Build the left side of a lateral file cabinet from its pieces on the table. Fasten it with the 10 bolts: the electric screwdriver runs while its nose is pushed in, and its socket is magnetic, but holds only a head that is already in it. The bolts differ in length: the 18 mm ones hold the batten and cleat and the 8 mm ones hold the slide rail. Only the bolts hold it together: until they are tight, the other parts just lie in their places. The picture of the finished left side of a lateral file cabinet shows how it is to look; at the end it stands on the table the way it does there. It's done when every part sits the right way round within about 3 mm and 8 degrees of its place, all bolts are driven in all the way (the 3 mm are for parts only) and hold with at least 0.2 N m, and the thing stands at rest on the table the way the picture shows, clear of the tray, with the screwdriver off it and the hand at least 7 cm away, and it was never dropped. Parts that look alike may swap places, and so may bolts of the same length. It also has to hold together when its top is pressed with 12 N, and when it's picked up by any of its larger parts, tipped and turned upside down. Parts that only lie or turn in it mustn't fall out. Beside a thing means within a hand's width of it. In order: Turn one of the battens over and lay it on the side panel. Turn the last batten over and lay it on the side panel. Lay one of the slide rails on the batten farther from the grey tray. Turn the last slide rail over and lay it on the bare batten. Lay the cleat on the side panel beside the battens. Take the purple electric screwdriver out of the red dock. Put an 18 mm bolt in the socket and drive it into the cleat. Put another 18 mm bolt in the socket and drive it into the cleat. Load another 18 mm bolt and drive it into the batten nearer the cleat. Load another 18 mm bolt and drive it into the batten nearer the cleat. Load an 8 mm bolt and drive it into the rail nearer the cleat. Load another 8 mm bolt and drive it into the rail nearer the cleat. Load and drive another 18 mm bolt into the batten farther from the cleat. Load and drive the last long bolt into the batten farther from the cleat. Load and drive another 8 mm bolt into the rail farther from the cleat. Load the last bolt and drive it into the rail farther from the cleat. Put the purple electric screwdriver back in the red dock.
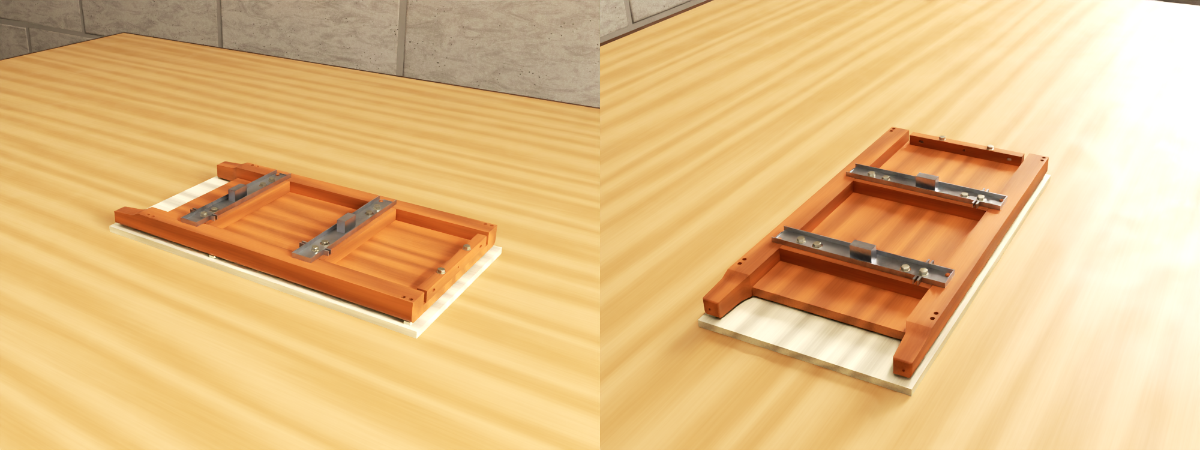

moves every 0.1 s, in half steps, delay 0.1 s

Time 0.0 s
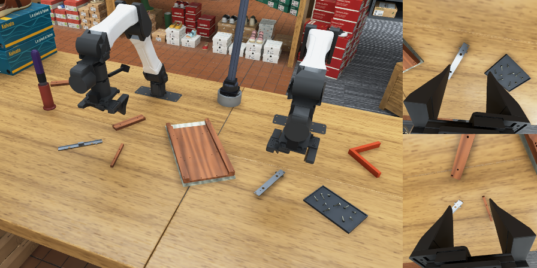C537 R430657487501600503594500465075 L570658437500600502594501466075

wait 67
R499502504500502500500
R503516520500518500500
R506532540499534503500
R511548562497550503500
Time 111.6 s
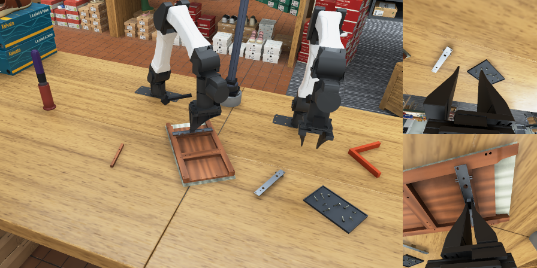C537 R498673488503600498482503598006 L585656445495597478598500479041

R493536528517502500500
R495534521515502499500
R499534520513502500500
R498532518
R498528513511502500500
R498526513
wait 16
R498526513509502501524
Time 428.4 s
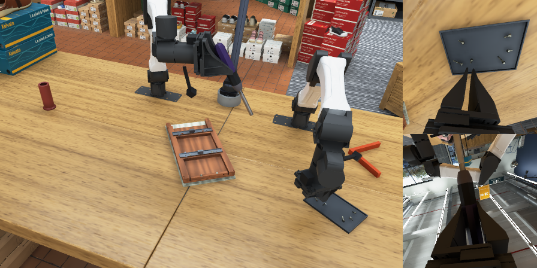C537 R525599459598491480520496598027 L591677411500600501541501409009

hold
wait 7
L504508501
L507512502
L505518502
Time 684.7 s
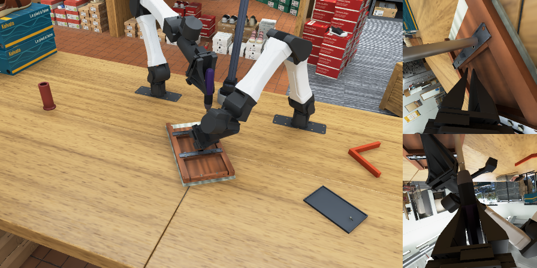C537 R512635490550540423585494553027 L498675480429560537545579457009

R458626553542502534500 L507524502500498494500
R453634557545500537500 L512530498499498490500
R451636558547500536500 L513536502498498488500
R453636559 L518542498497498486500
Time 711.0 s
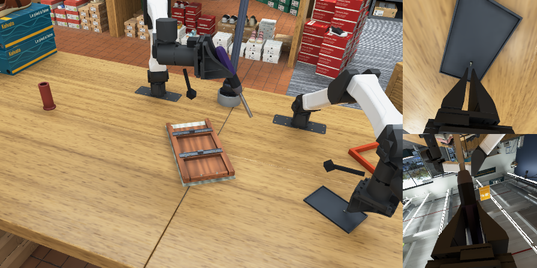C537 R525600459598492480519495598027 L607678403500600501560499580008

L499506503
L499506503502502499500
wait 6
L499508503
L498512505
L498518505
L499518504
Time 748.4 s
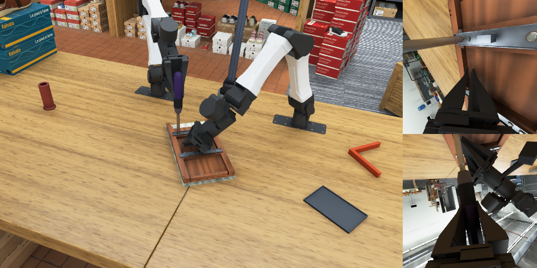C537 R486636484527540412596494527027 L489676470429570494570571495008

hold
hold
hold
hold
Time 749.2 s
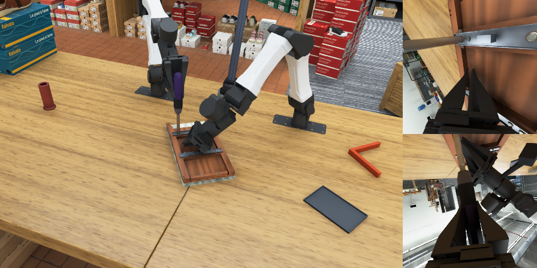C537 R486637484528540413596494528027 L489676470429570494570571495008

hold
hold
hold
R469636568
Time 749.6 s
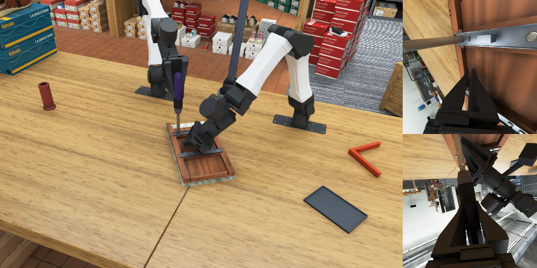C537 R486637484528540413596494528027 L489676470429570494570571495008

hold
R472634570
hold
R469634568
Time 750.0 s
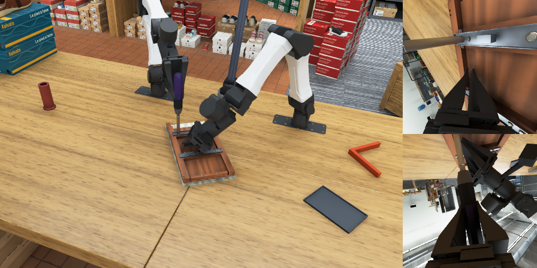C537 R486637484528540413596494528027 L489676470429570494570571495008

hold
hold
R469636568556504520500
hold
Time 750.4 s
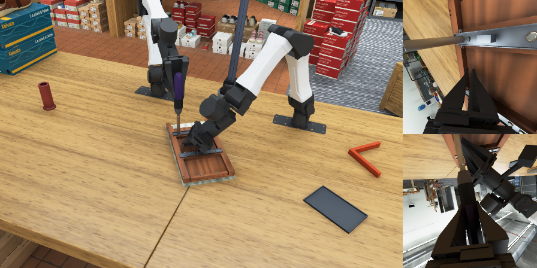C537 R486637484528540413596495529027 L489676470429570494570571495008

hold
hold
hold
hold
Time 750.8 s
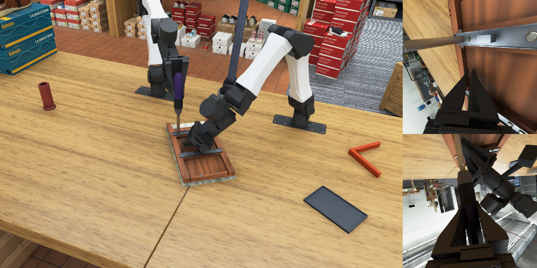C537 R486637484528540413596495529027 L489676470429570494570571495008

R471622561551504518500
R477588542536504512500
R485552522524504508500
R491524510512504504500
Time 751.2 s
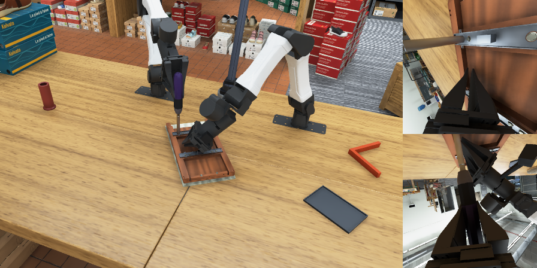C537 R486636483528539412596494528027 L489676470429570494570571495008

R494508500505504502500
R494506500504504501500
R491518505510504503500
R487552522522502507500
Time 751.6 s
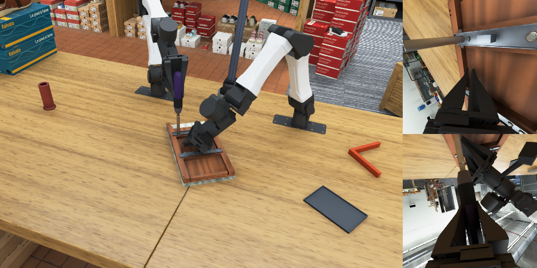C537 R486636483528539412596494528027 L489676470429570494570571495008

R480586539534502513500
R475618556547502519500
R469642568557502522500
R468642571557504522500
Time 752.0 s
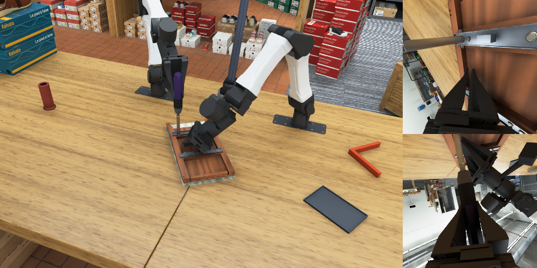C537 R486637483528540413596494528027 L489676470429570494570571495008

hold
R466638572
hold
hold
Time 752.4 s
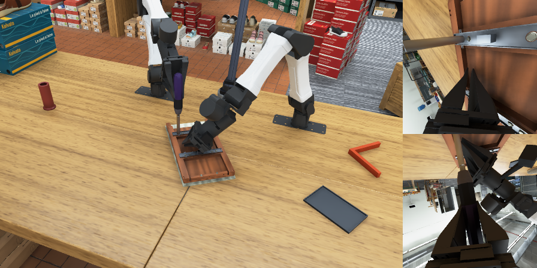C537 R486637484528540413596494528027 L489676470429570494570571495008

hold
hold
hold
R469630566554504521500
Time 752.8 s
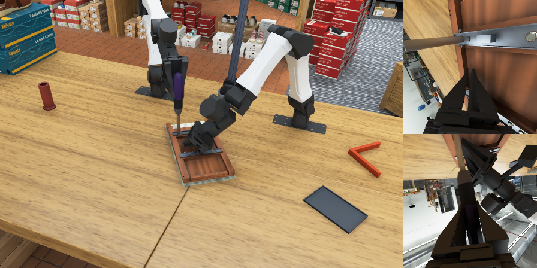C537 R486637484528540413596494528027 L489676470429570494570571495008

R474594547540504516500
R484554527524504508500
R491518510512504504500
R496484495497504499500
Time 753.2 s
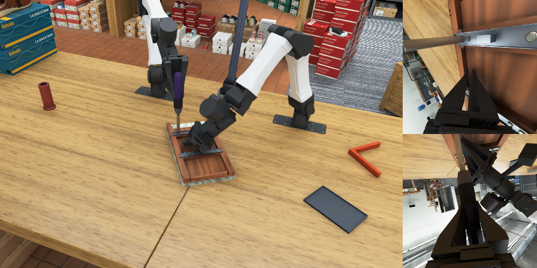C537 R486636483528539412596494528027 L489676470429570494570571495008

R500452483485504495500
R506422475473504489500
R508396468463504486500
R511372464456502484500
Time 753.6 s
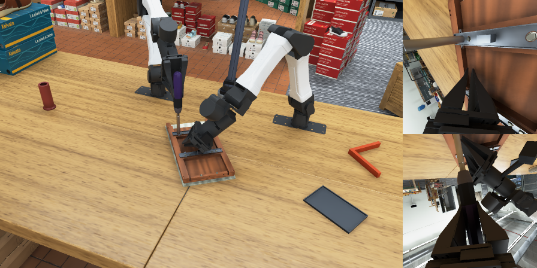C537 R486635483527538412596494527027 L489676470429570495570571495008

R512354462449500482500
R512338462446500481500
R512336464451500481500
R508360476463500486500
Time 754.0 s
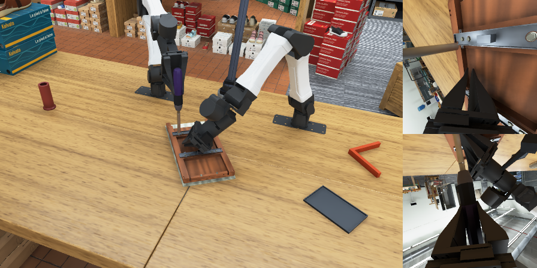C537 R486629481528533410596493527027 L489676470429570495570571495008

R504402488478500493500
R499436498491500499500
R497452499498500501500
R501458497497500499500
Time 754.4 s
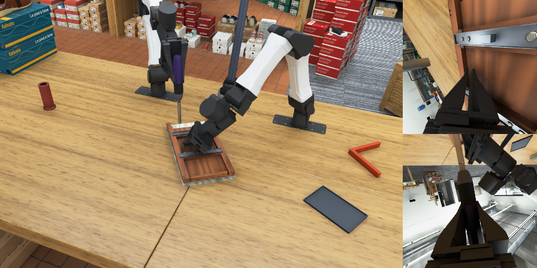C537 R486621481528533410596493527027 L489676470429570495570571495008

R504456492492500496500
hold
hold
hold
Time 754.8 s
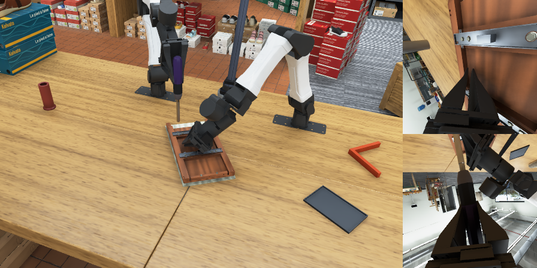C537 R486622483527539412596493527027 L489676470429570495570571495008

hold
R503446486481500494500
hold
hold
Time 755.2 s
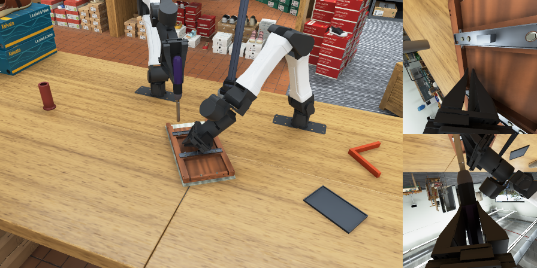C537 R486622483527539412596494527027 L489676470428570495570571495008

hold
hold
hold
hold
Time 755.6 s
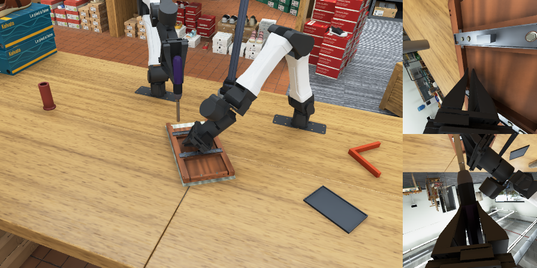C537 R486622483527539412596494527027 L489676470428570495570571495008

hold
hold
hold
hold
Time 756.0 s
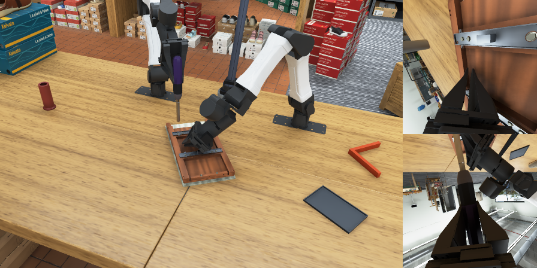C537 R486622483527539412596494527027 L489676470428570495570571495008

hold
hold
hold
hold
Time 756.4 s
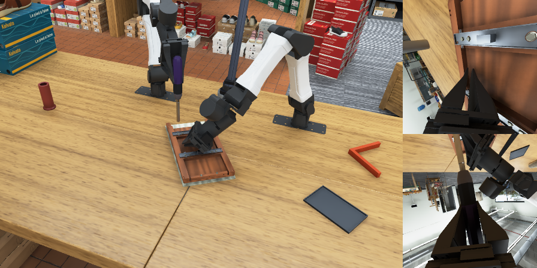C537 R486622483527539412596494527027 L489676470428570495570571495008

hold
hold
hold
hold
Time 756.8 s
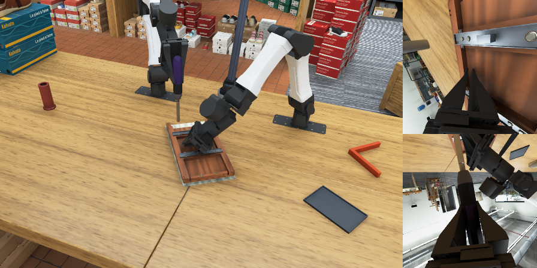C537 R486622483527539412596494527027 L489676470428570495570571495008

hold
hold
hold
hold
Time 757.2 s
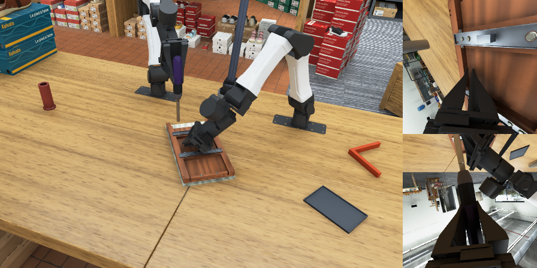C537 R486622483527539412596494527027 L489676470428570495570571495008

hold
hold
hold
hold
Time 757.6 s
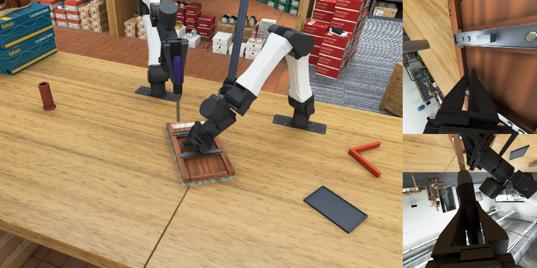C537 R486622483527539412596494527027 L489676470428570495570571495008

hold
hold
hold
hold
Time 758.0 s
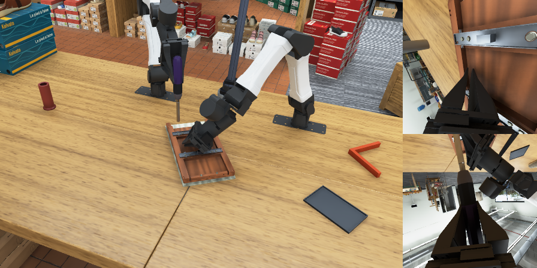C537 R486622483527539412596494527027 L489676470428570495570571495008

hold
hold
hold
hold
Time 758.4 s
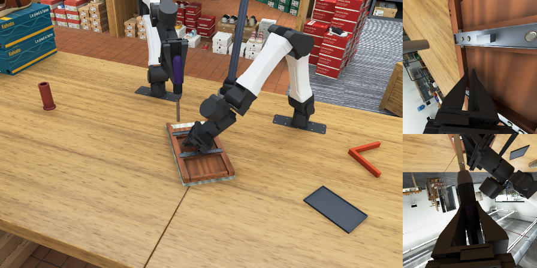C537 R486622483527539412596494527027 L489676470428570495570571495008

hold
hold
hold
hold
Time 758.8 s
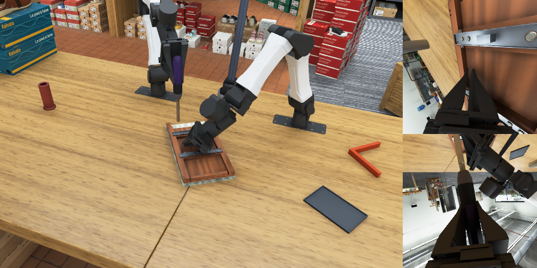C537 R486622483527539412596494527027 L489676470428570495570571495008

hold
R496446482481504494500 L536560511506498476500
R473442471481512494500 L522540507503498484500
R445438460481520494500 L510512503501500491500
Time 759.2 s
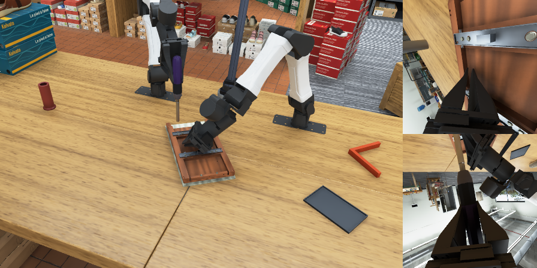C537 R484622482526539412597494525027 L489676470428569495570572495008

R419436452480528497500 L509474490498498494500
R400432451480534499500 L519444481494498494500
R391430456480536499500 L543434453486496490500
R385428463480536499500 L568444429480494486500
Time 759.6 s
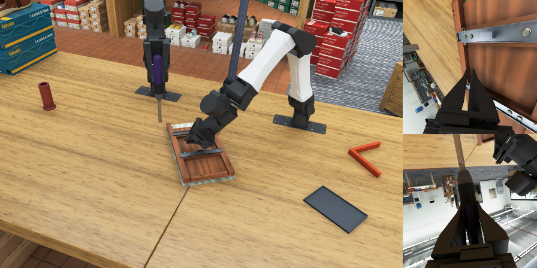C537 R468619476508539408600494506027 L492670469431572494572569494008

R382430472481536500500 L587466422478494480500
R382432479482536502500 L596484430479494478500
R382434485482534502500 L603492438483496476500
R380432492480534503500 L607494443485498476500
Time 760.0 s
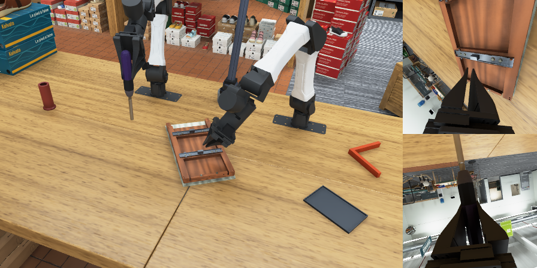C537 R445615473485539409598495482027 L509665454442579481581557489008

R379432499480534505500 L609492448487498475500
R381432506481534507500 L610488456489498474500
R382436515484534508500 L610486463491500474500
R385438522484534508500 L613484470492500473500
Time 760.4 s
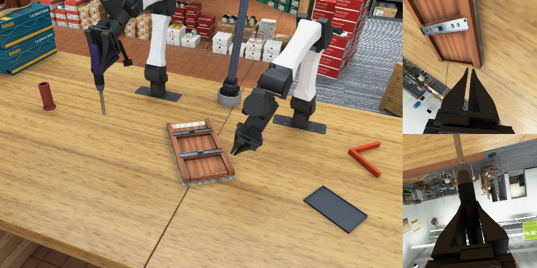C537 R421612476464539415591495459027 L531665444457587474590541486008

R387438528482534509500 L614484480495502474500
R388436532483532511500 L616482491497502473500
R386434539485532512500 L616482497499504473500
R386432545485534512500 L613478502499504473500
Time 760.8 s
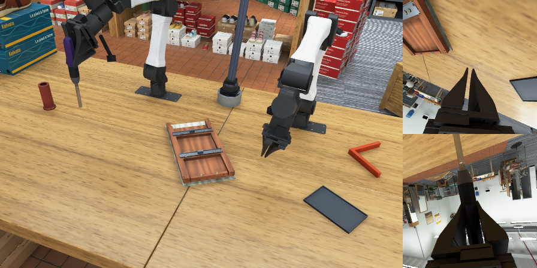C537 R400610484446539425580495440027 L554663441474592473596523484008

R394434553486534514500 L612476509501504474500
R398436560486532514500 L605476515505504477500
R398438566486532514500 L593478518506504481500
R400440572488532515500 L574480518505504483500
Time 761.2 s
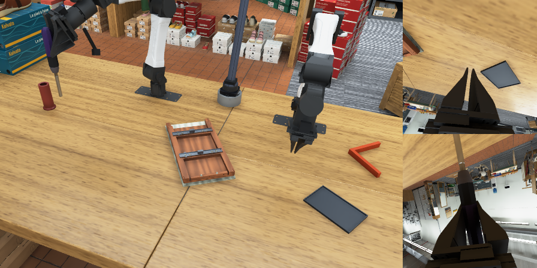C537 R381607496431539439565495424027 L575659443489596476598507481008

R404442577488532515500 L554480515502504489500
R408440582489530517500 L536484511502502493500
R412438587491530516500
R422438590492530518500 L507494502
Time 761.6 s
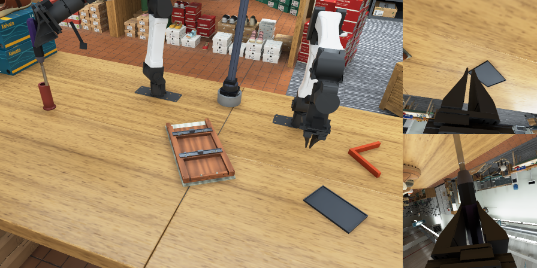C537 R364606513419539455547496412027 L584657445495598478598500480008

R431446586492528518500
R442462576492524518500
R451480558494518519500
R464498536494512519500
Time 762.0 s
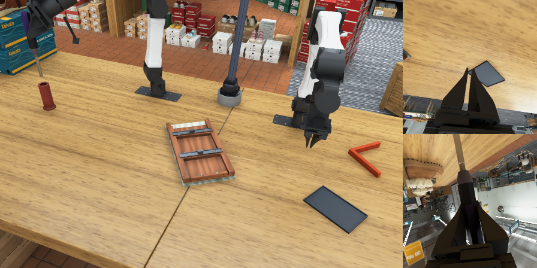C537 R353606530413539471530496405027 L585657446495598478598501480008

R476514517
R485518505
R488512502
R489504500
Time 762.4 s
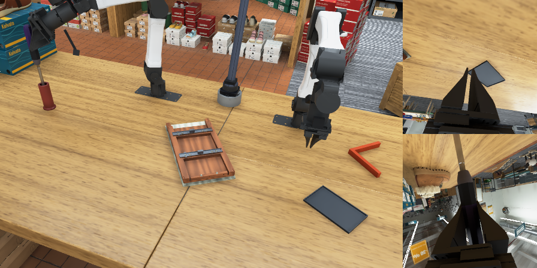C537 R350620534412540474527496404027 L584657446495598478598501480008

R489502498
R487504498
R486506497
R485500495
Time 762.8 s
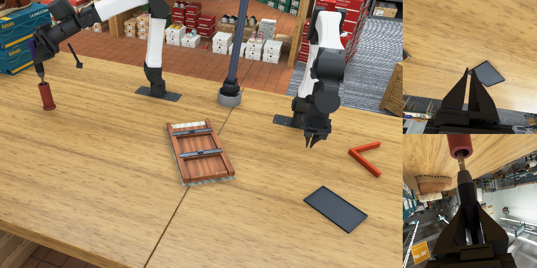C537 R351632534412540474527496404027 L584657446495598478598501480008

R483490495
R482478496
R482466496
hold
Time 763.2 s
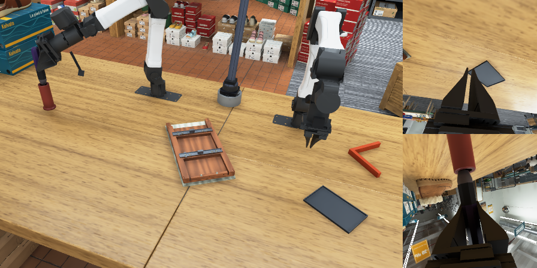C537 R351638534411538474527496404027 L585657446495598478598501480008

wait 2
R483464495
hold
R487470494
R490480497497500510500
R496492499499502503500
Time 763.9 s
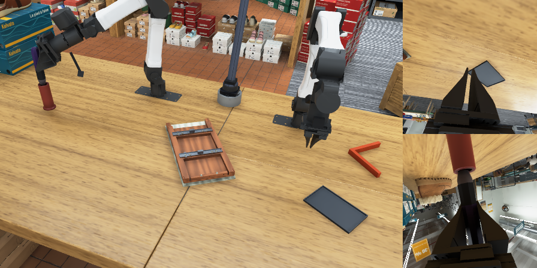C537 R351638534411537473527496404027 L585657446495598478598501480008

R501502497500500500500
R503512501501500496531
R504516501502500493500
R506518500
hold
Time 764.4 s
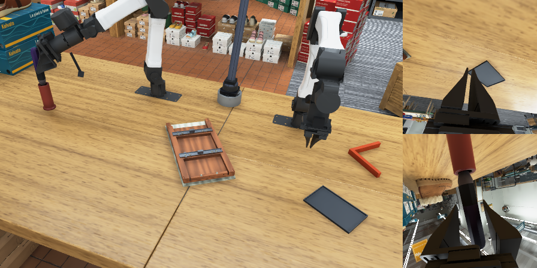C537 R351640534411538474526496404058 L585657446495598478598501480008

hold
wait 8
R517504505
R539498514
R565496509502496493500
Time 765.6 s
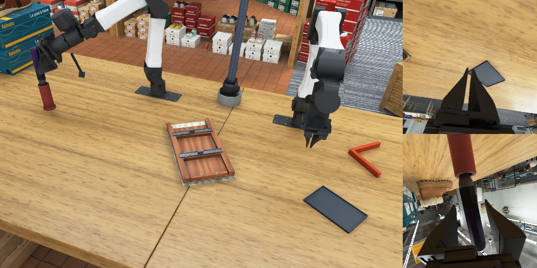C537 R352640534412539474527496404058 L585657446495598478598501480008

R584500491504490488500
R583516466508482480500
R580532438513474472500
R576542422518468466500
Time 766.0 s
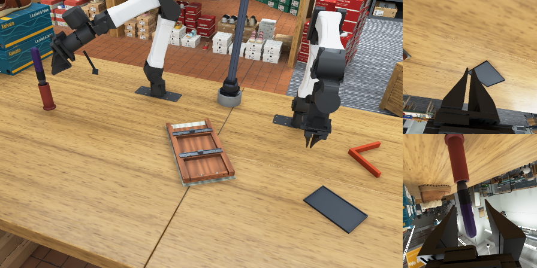C537 R366640532417546470533496406058 L584657446495598478598501480008

R580536420519466465500
R582532426520464467500
R590532430523462469500
R597534438527462469500
